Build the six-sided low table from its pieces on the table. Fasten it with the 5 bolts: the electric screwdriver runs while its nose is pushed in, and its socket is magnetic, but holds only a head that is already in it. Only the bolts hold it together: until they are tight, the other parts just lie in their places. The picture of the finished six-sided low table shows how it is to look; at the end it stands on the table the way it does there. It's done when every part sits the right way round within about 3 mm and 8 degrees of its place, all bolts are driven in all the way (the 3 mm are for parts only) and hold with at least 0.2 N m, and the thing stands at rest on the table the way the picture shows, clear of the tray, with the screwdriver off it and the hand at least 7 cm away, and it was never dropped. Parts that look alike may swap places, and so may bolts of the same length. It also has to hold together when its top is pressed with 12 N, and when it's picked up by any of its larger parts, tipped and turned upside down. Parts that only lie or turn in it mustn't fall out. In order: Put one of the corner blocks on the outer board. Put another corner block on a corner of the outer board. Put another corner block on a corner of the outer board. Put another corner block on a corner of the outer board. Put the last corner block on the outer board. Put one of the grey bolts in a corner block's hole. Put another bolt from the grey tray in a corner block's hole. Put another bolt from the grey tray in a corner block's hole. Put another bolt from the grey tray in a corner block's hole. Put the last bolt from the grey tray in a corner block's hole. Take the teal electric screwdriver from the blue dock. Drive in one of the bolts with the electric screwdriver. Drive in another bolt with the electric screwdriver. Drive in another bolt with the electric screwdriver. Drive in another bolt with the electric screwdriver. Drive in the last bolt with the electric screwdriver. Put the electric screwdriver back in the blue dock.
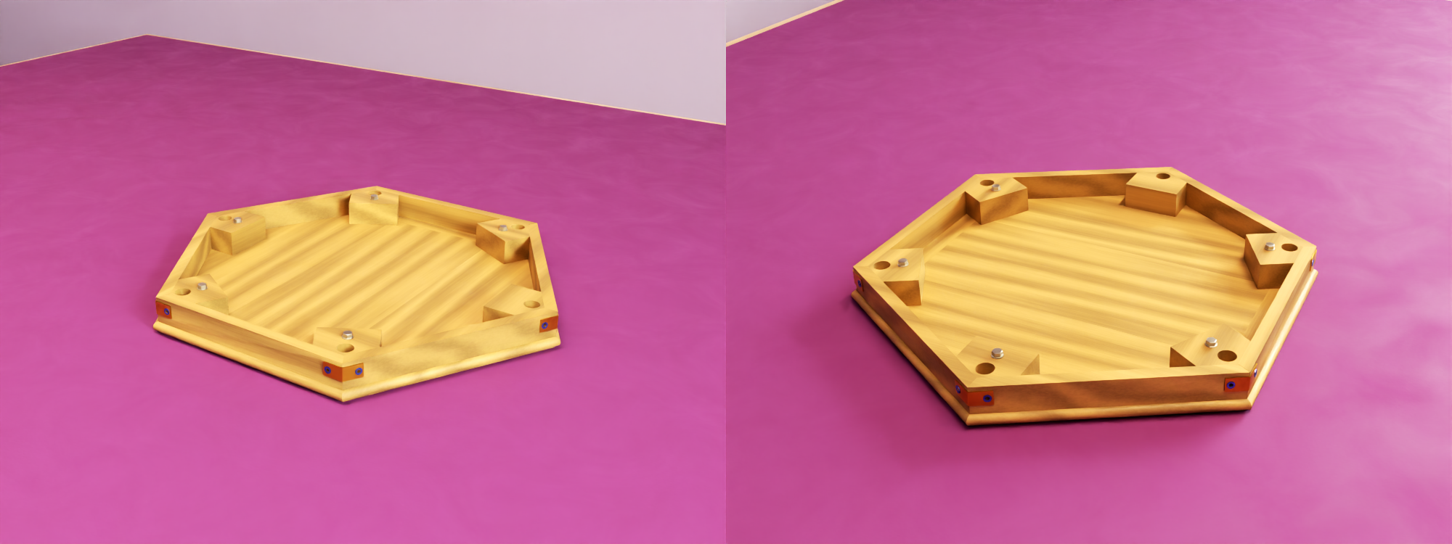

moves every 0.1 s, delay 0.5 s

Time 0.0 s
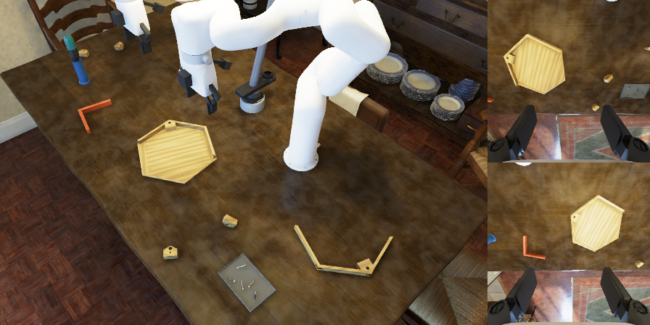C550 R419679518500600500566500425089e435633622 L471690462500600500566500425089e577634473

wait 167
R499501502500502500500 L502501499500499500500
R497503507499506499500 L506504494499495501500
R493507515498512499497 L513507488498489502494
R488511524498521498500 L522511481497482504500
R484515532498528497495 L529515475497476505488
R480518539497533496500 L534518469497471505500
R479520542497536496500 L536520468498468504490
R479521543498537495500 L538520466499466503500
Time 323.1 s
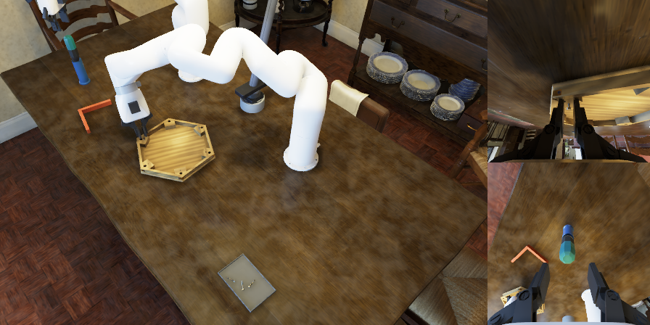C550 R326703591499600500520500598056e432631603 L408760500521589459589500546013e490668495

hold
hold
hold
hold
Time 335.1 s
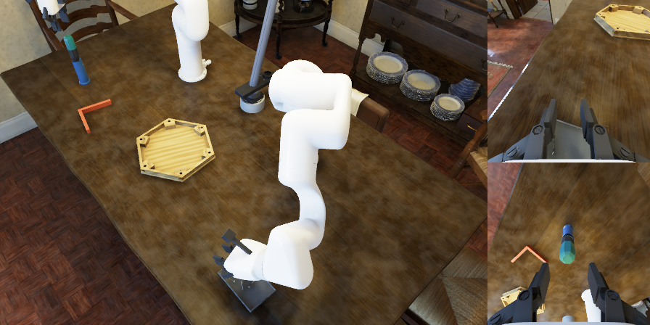C550 R326703591499600500520500598056e432631603 L490754371428553545553500585035e541657425

hold
hold
hold
hold
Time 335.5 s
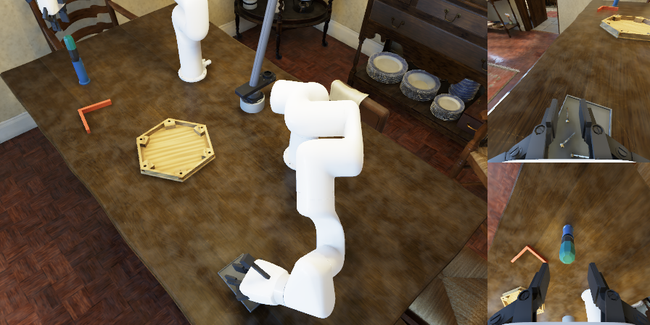C550 R326703591499600500520500598056e432631603 L495758364423546545550500587032e544664419

hold
hold
hold
hold
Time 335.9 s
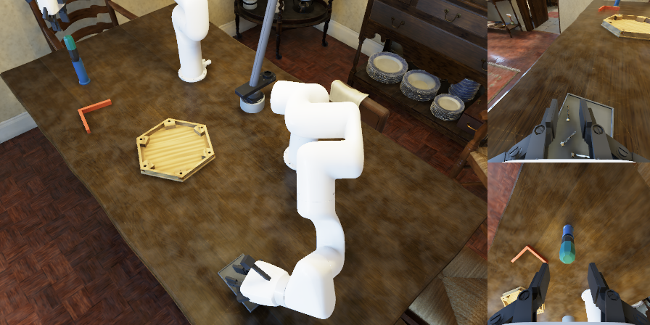C550 R326703591499600500520500598056e432631603 L495759363423546544549500587032e544664419

hold
hold
hold
hold
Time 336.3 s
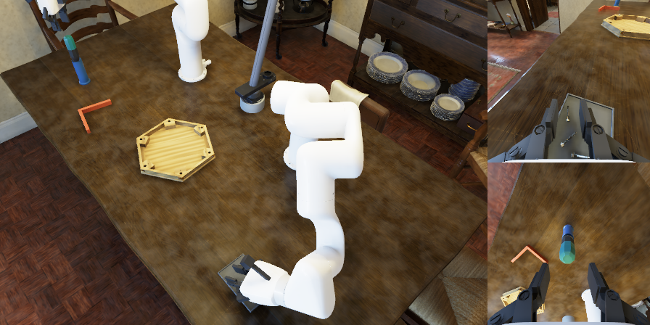C550 R326703591499600500520500598056e432631603 L495759363423546544549500587032e544664419

hold
hold
hold
hold
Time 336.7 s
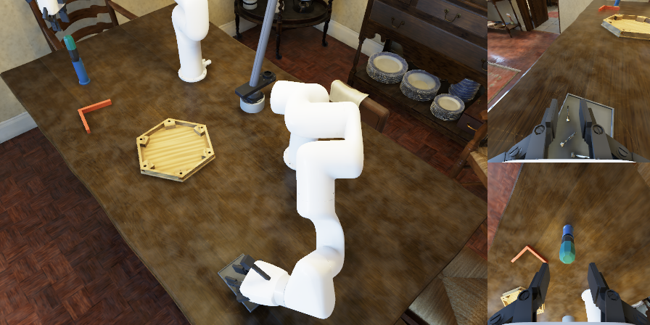C550 R326703591499600500520500598056e432631603 L495759363423546544549500587032e544664419

hold
hold
hold
hold
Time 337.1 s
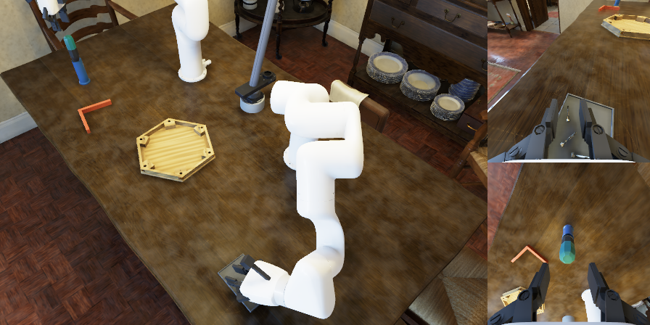C550 R326703591499600500520500598056e432631603 L495759363423546544549500587032e544664419

L500500500500500500479
L500502499500501500500
L500505499500502500500
L500506499500503500500
